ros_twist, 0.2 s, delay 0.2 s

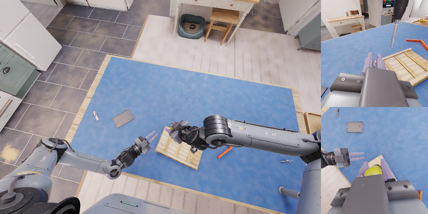R 351 -16 310, 27 44 -86, 84 -54 -1, 36. L 319 73 172, 80 -55 -24, -60 -77 -21, 14. Base. Camera 215 12 934, 35 8 -93, 21 -98 0

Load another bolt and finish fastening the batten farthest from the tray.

right_twist: {linear: {x: -0.109, y: -0.147, z: -0.079}, angular: {x: 0.00, y: 0.00, z: 0.00}}
right_gripper: {position: 0.000}
left_twist: {linear: {x: 0.052, y: 0.100, z: 0.062}, angular: {x: 0.99, y: 0.07, z: -0.56}}
left_gripper: {position: 0.014}
cmd_vel: {linear: {x: 0.000, y: 0.000}, angular: {z: 0.00}}
